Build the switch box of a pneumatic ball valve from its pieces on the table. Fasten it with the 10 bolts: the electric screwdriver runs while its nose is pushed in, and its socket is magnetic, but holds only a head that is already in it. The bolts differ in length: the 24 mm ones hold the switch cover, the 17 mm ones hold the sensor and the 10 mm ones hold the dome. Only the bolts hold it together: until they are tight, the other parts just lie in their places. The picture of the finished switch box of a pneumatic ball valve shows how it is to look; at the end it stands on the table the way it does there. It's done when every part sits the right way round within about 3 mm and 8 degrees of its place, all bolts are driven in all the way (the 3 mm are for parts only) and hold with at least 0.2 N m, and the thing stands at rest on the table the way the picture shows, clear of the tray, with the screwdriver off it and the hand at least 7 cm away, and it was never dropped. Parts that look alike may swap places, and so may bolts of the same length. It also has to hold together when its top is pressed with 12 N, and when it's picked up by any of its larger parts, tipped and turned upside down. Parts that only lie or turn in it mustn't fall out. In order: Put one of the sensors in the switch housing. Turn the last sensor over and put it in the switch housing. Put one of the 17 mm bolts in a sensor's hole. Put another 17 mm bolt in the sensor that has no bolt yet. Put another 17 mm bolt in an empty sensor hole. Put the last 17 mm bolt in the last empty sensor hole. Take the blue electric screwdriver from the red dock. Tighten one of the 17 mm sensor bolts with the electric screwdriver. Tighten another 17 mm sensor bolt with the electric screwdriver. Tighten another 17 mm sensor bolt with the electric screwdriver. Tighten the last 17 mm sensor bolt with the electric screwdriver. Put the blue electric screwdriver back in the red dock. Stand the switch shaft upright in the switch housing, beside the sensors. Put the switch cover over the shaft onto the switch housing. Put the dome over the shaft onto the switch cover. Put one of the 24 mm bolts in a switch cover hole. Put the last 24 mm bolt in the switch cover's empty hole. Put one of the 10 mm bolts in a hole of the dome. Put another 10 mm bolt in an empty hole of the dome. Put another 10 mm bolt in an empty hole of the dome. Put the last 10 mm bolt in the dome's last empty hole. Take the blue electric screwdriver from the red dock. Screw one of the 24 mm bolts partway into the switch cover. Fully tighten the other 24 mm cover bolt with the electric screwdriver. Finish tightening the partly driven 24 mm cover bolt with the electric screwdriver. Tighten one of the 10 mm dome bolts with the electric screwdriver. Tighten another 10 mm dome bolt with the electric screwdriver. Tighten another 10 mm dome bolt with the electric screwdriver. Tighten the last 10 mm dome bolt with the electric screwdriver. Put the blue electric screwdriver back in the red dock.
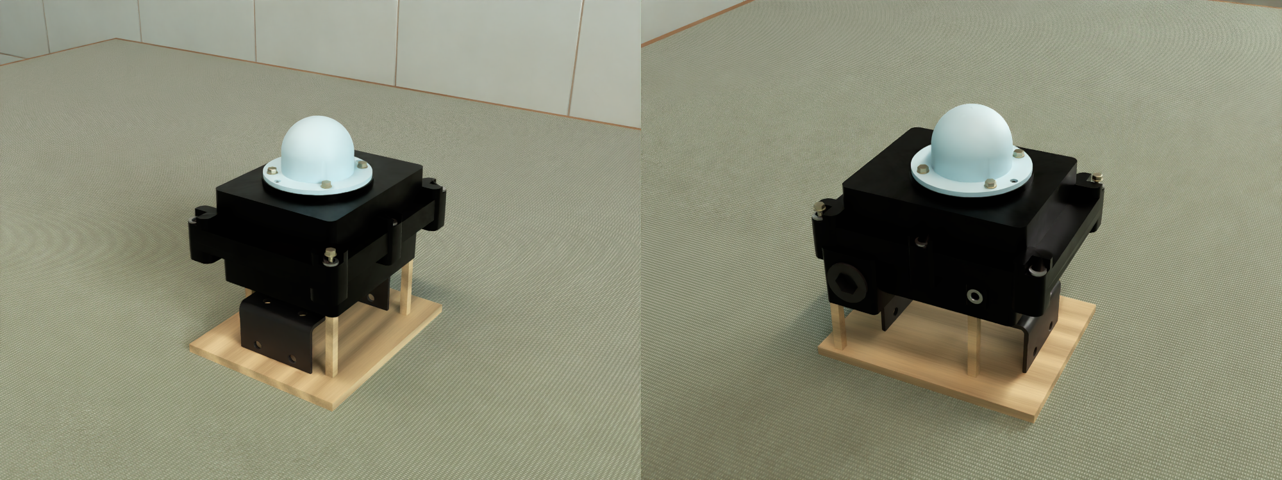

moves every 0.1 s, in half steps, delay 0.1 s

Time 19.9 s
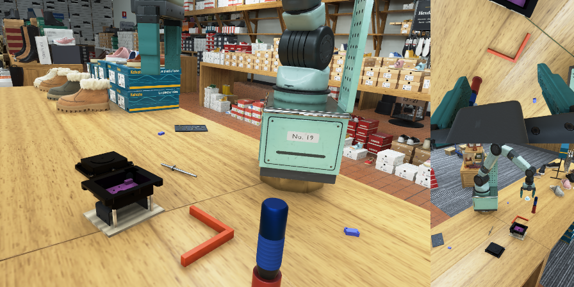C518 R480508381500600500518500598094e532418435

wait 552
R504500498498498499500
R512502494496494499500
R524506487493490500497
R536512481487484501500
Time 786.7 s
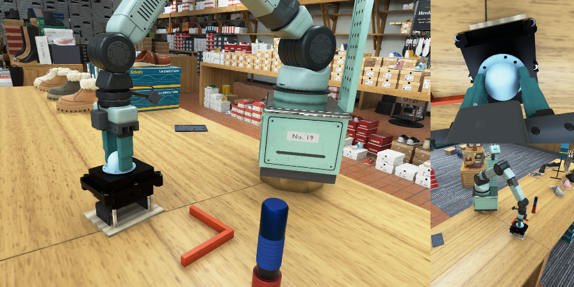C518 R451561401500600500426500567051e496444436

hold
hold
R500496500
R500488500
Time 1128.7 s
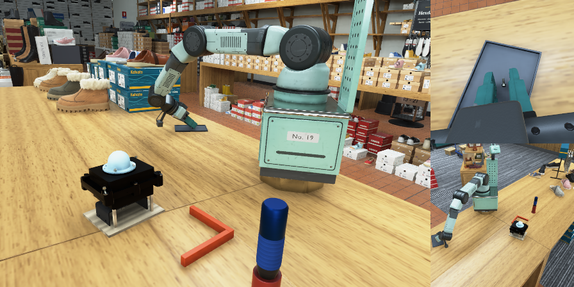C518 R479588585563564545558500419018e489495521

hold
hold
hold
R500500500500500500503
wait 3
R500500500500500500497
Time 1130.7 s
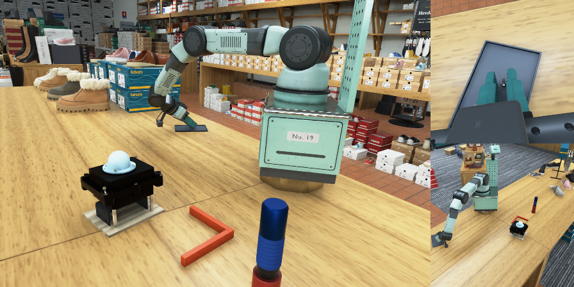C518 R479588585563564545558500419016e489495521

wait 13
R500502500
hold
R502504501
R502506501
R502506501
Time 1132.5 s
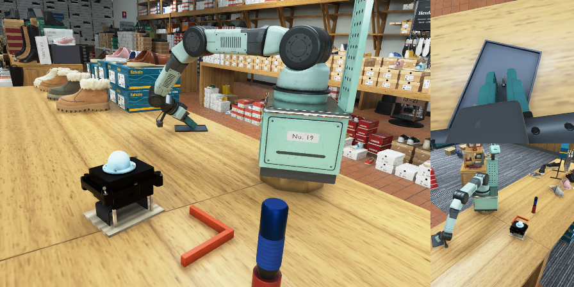C518 R479589585563564545558500419016e489496521

R502504501
hold
R500504500
R500502500
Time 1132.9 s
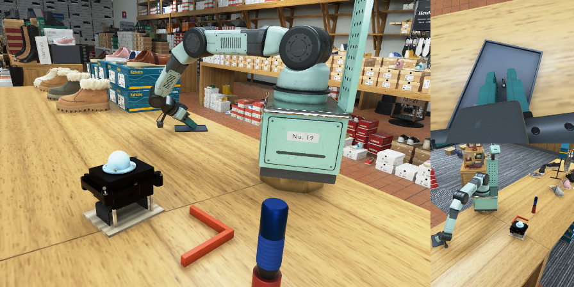C518 R480589586563564545558500419016e489496521

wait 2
R500502500500500500497
R500502500500500500497
hold
R500500500499500502497
hold
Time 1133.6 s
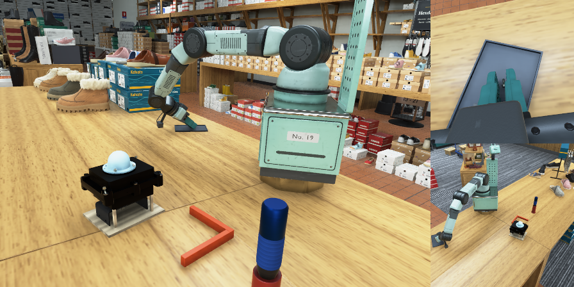C518 R480589586563564545558500418013e489497521

R500500500500500500497
hold
hold
hold
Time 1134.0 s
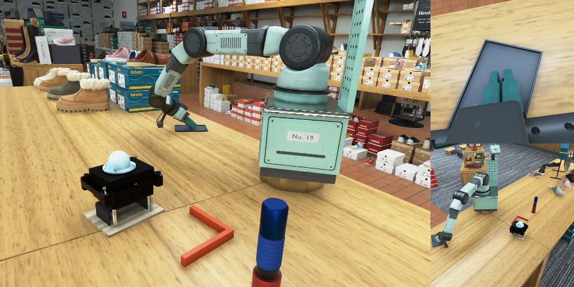C518 R480589586563564544558500418006e489496521

R500502500500500500497
hold
hold
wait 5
Re458518435
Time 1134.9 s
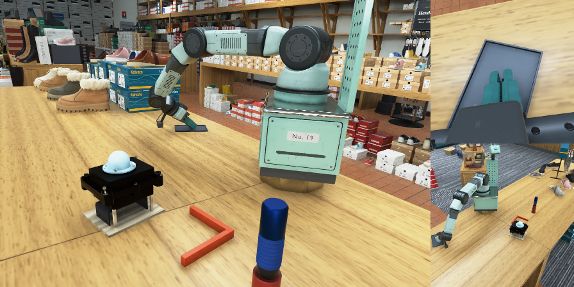C518 R480589586563564544558500418006e489497521

hold
hold
hold
hold
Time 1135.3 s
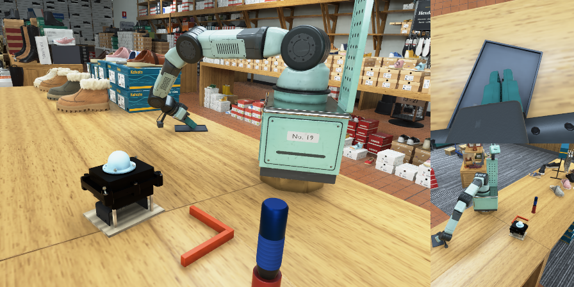C518 R480589586563564544558500418006e484499513

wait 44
R500500500
R500496500
R500486500
R498472499
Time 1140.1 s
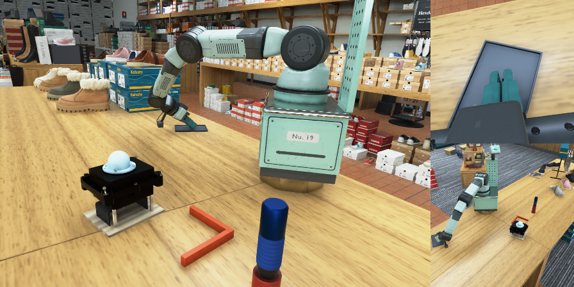C518 R480589586563564544558500418006e484498513

R498460499
R500452500
R502454501
R502462501
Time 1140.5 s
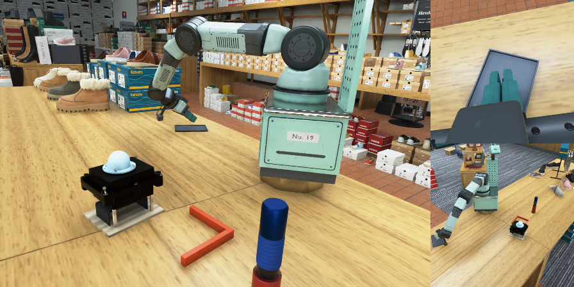C518 R480580586563564545558500419006e484491512

R500476500
hold
hold
hold
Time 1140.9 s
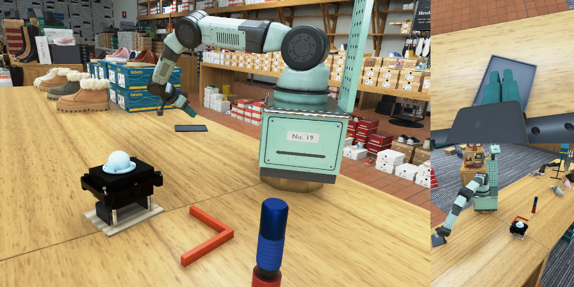C518 R480576586563564544558500419006e484487511

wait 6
R493500495499498502500
R480500483498494503500
R461498465495490507500
R445498449493484510500
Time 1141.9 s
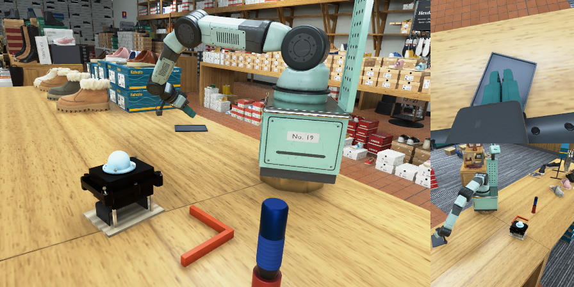C518 R478576584561565545559500420006e483486510

R430498433489480512500e481468444
R416498411485474514500
R399496384480464518500e483446417
R387490356475452521500e488430406
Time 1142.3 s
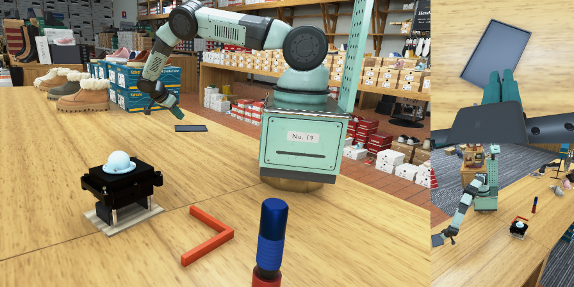C518 R464576570549573548571499429006e480479499

R375486320464440523500e499420401
R385484306458434521500e513420416
R405480310457432516500e521428439
R424478316459434510500e522440462
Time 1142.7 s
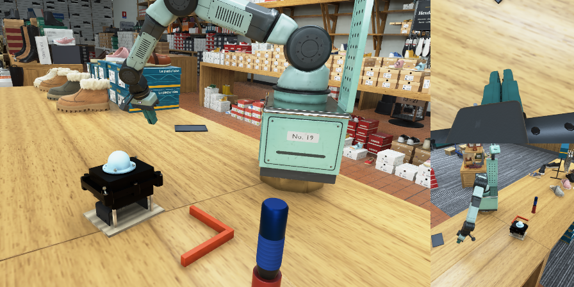C518 R440573534517590541593499464006e480463480

R440476325459436505500e521454478
R452474326458436500500e516466484
R466470326457434494500e510478485
R477466322459432488500e505488479
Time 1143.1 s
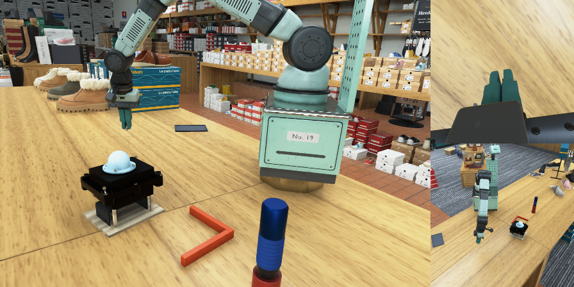C518 R426568496499599516599499512006e484453472

R489460308460428484500e498500464
R502454300463426479500e493512448
R516450305467428477500e491522437
R526450325474434474500e491528430
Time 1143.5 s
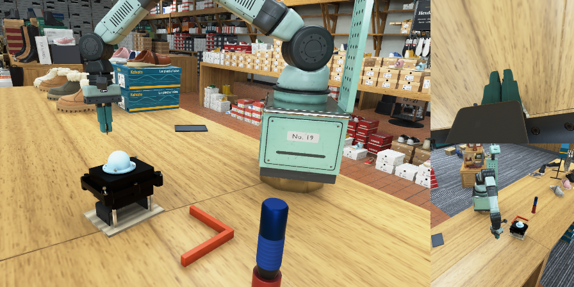C518 R424561461506599492584499555006e484452464

R534454352480442476500e494532429
R537458369486450478500
R538462387489458480500e500530438
R534466407492466484500
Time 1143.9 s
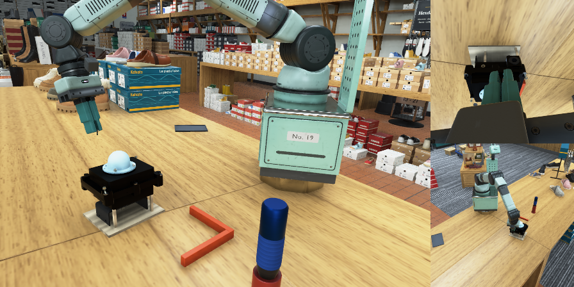C518 R431549422532593484546499589006e483458449

R529472428495472487500
R525478444497478490500e503520461
R519484460497486493500
R512490476499492494500
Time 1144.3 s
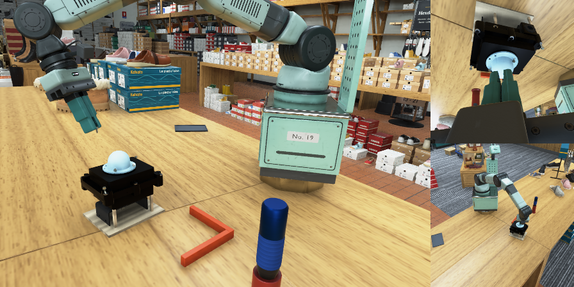C518 R438543405544589489525500597006e484463439

hold
hold
R500500500
hold
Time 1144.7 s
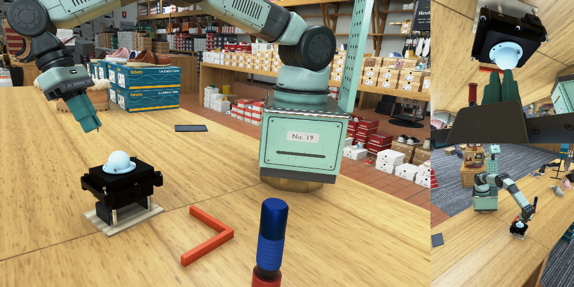C518 R439542402546588490522500598006e484464437

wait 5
R500502500
R500508500
R500516500
R500526500
R500534500
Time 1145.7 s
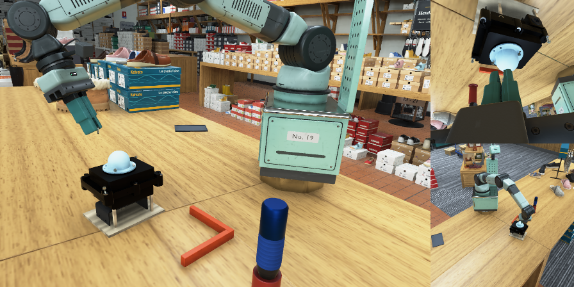C518 R439543402546588490522500598006e484465437

R500540500
R500540500
R500538500
R500532500
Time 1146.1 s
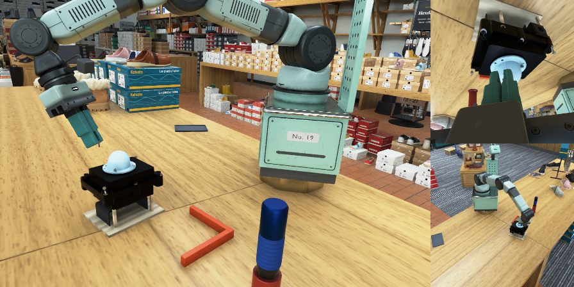C518 R439551402546588490522500598006e482469436

R500524500
R500518500
R500512500
R500506500
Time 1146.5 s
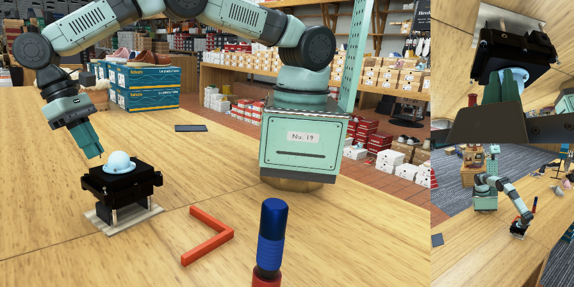C518 R439557402547588490522500598006e481472436

hold
hold
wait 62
R500502500
R503504500500500497500
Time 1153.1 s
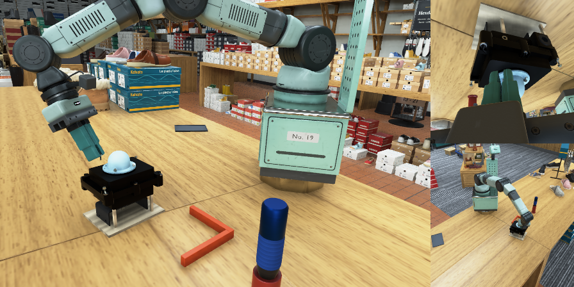C518 R439558402546588490522500598006e481473436

R507506500498500496500
R508508499496500495500
R508508499497500493500
R508510499499500494500
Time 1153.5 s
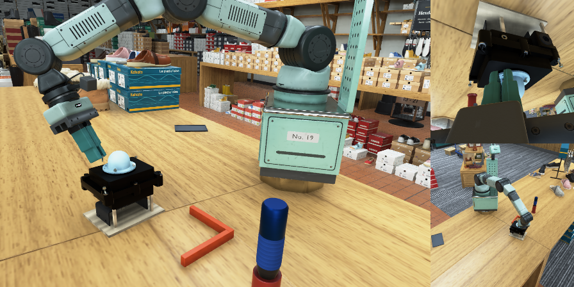C518 R440559402548587489522500598006e481474436

R506508499498500496500
R503506500
R500506500
R501506498
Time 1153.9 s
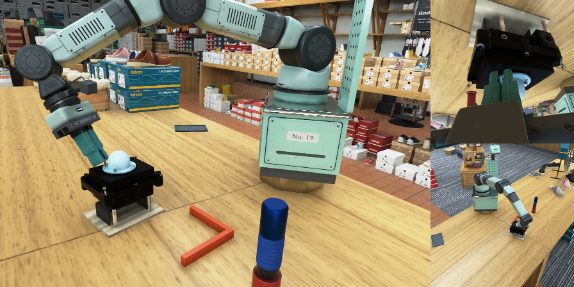C518 R442560402551585488522501598006e480476437

R500504500
R500502500
R500502500
hold
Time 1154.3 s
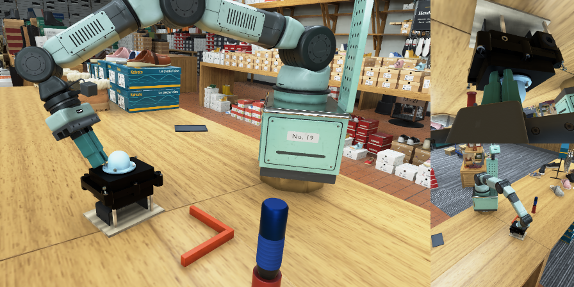C518 R442561402551585488522501598006e480476437

R500502500
hold
R500502500
hold
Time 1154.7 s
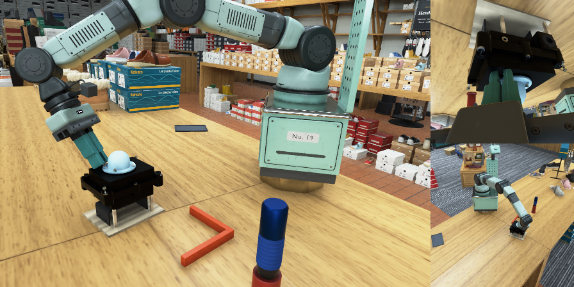C518 R442562402551585488522501598006e480477437

hold
hold
hold
hold
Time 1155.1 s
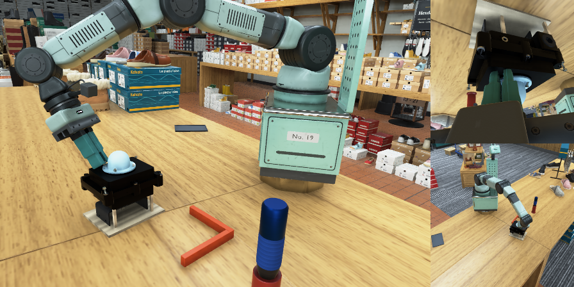C518 R442562402551585488522501598006e480477437

hold
hold
hold
hold
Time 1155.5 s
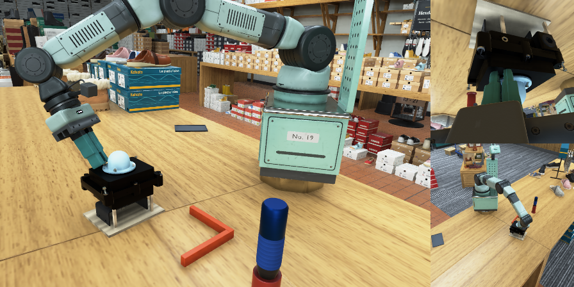C518 R442562402551585488522501598006e480477437

hold
hold
Re497500508
hold
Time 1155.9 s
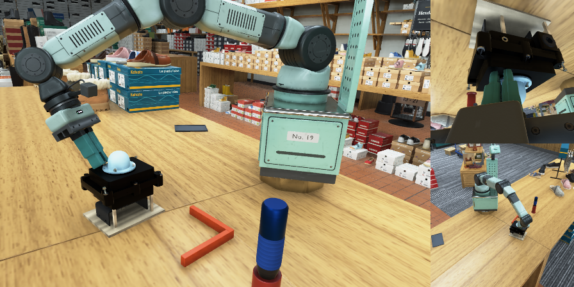C518 R442562402551585488522501598006e480477437

hold
hold
hold
hold
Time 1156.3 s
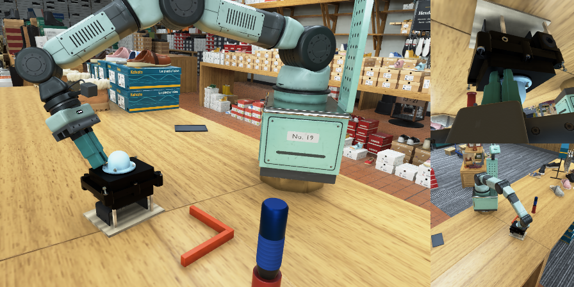C518 R442562402551585488522501598006e480477438

hold
hold
hold
hold
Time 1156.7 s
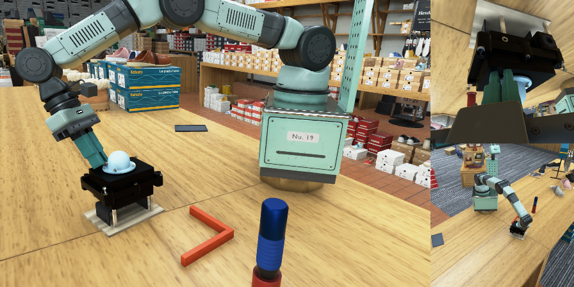C518 R442562402551585488522501598006e480477438

hold
hold
hold
hold
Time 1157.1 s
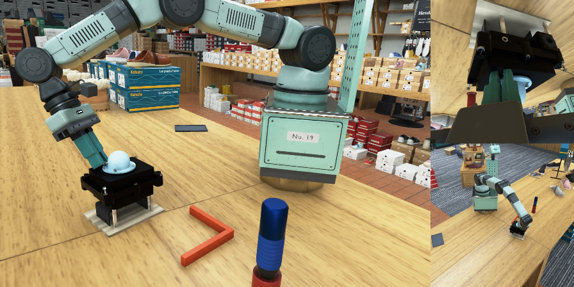C518 R442562402551585488522501598006e480477438

hold
hold
hold
hold
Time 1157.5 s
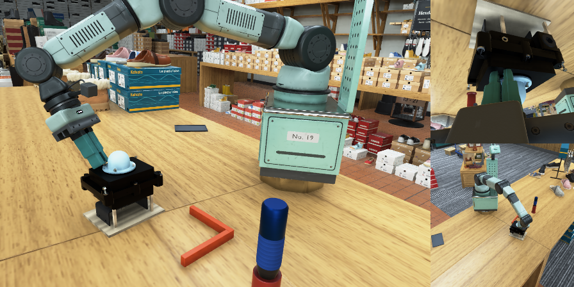C518 R442562402551585488522501598006e480477438

hold
hold
hold
hold
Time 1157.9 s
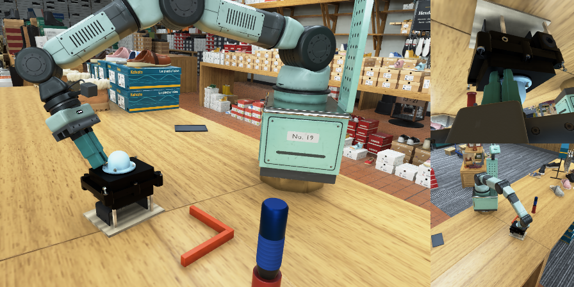C518 R442562402551585488522501598006e480477438

hold
hold
hold
hold
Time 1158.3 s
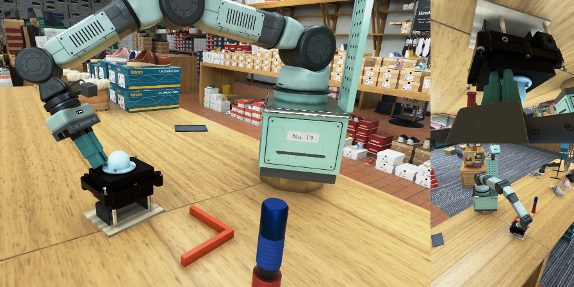C518 R442562402551585488522501598006e480477438

hold
hold
hold
hold
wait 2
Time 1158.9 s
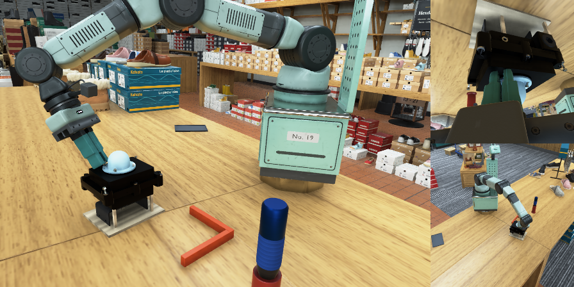C518 R442562402551585488522501598006e480477438

hold
hold
hold
hold
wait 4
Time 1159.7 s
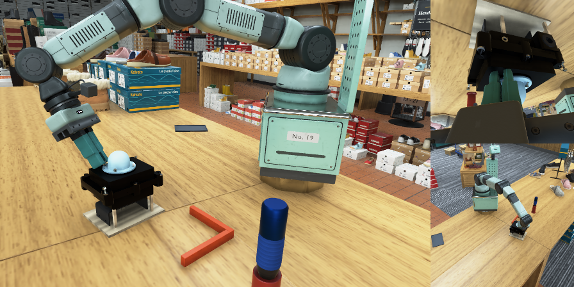C518 R442562402551585488522501598006e480477438

hold
hold
hold
hold
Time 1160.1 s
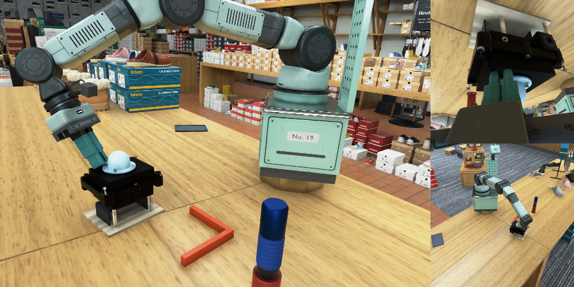C518 R442562402551585488522501598006e480477438

hold
hold
hold
hold
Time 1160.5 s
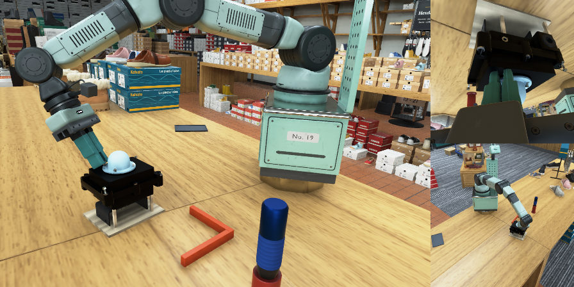C518 R442562402551585488522501598006e480477438

hold
hold
hold
hold
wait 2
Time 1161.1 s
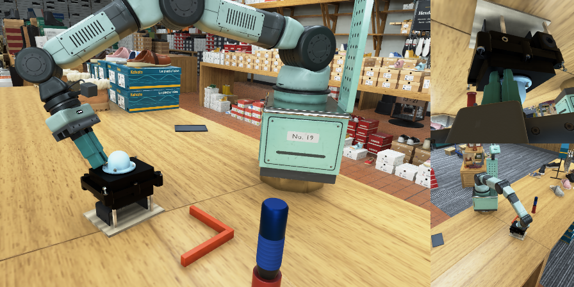C518 R442562402551585488522501598006e480477438

hold
hold
R500500500500500500505
hold
hold
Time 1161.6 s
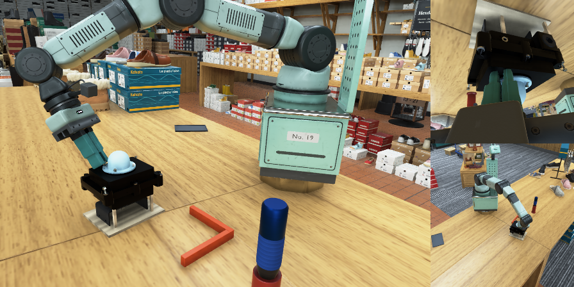C518 R442562402551585488522501598006e480477438

hold
hold
R500498500
R499496502
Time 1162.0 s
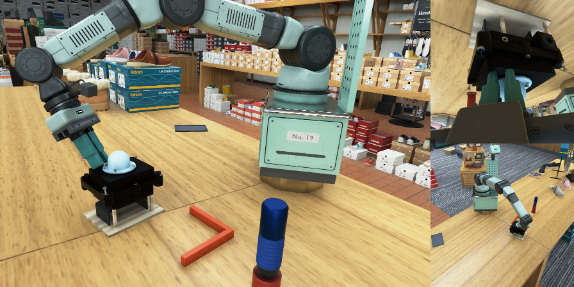C518 R442562402551585488522501598011e480477438

R496488502
R493480503500500500504
R495468497500498500500
R500458490500496500500
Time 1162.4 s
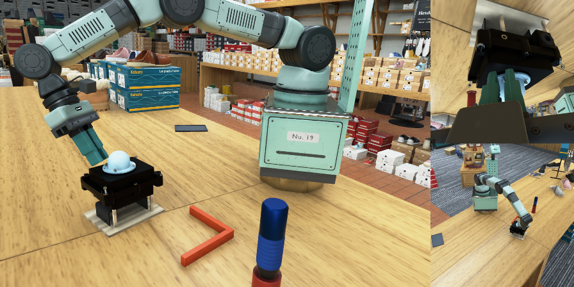C518 R441559402551585488522501598011e480476438

R509448474500490500500
R521444461500486500505
R535444444500480503500
R545446434500478503505
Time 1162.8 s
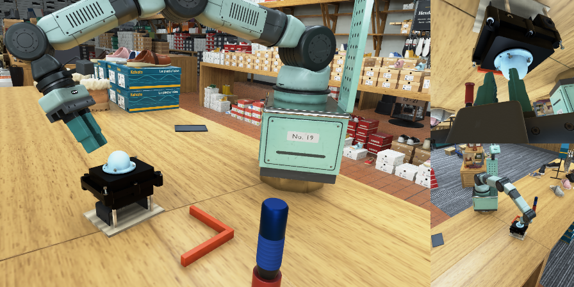C518 R443549397552585491516501599020e482472435

R550452430500476503500
R553454429500474503506
R557456427499472504500
R560462430499472504505
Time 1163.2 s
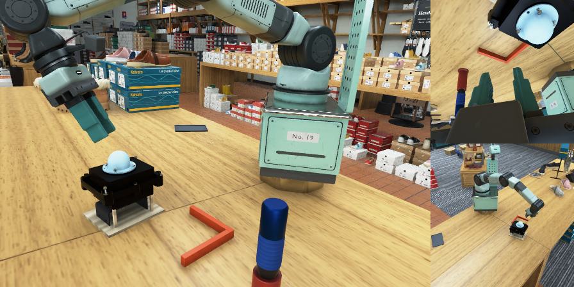C518 R452539385551586499500501600031e489465426

R566466431499472504500
R569472434500472507506
R572474433499472509500
R574476434497470508506
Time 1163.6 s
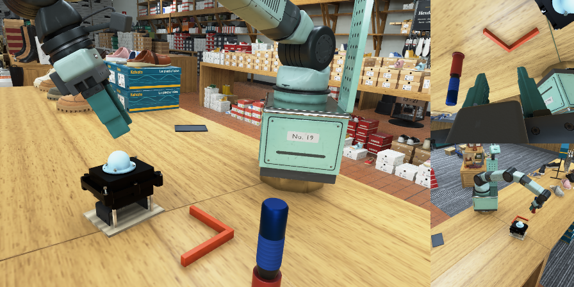C518 R467531368545588510477501597042e498459416

R576480438497470508500
R579484441497470508505
R582490443496470509500
R585494445495470511506
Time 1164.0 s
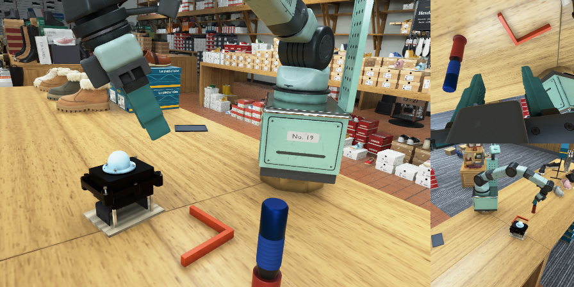C518 R483527355537591517456501590053e509454409

R586498448495472511500
R588502449493470510506
R590510453490470510500
R587514461490472510504
